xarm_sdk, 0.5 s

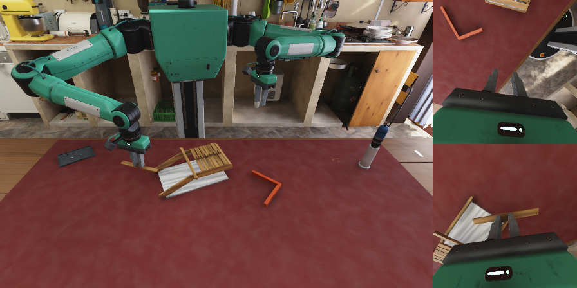R 487 -282 120, -1 0 -100, -53 -85 0, 17. L 401 232 279, 0 -1 -100, -98 -18 0, 32. Base. Camera 1194 -164 700, -77 21 -60, 25 97 1
right.set_servo_cartesian([486.9, -282.0, 119.8, 179.7, 0.2, -32.1])
right.set_gripper_position(128)
left.set_servo_cartesian([400.8, 232.3, 278.8, -180.0, -0.4, -79.9])
left.set_gripper_position(244)
base.move(0.0, 0.0, 0.0)

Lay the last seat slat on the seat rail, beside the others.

right.set_servo_cartesian([480.8, -160.8, 135.9, 180.0, 0.1, -60.4])
right.set_gripper_position(64)
left.set_servo_cartesian([400.7, 232.3, 278.9, -180.0, -0.4, -79.9])
